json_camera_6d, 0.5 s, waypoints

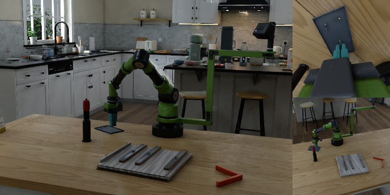R -185 146 2116, -4 97 22, 81 -10 58, 6. Camera 1327, 2 -98 -18
{"arm": {"position": [-0.185, 0.146, 2.116], "rotation": [-0.591, -0.199, 0.782, 0.806, -0.103, 0.583], "gripper": 0.006}}

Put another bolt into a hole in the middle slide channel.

{"arm": {"position": [-0.134, 0.111, 2.040], "rotation": [-0.647, 0.076, 0.759, 0.740, -0.175, 0.649], "gripper": 0.000}}
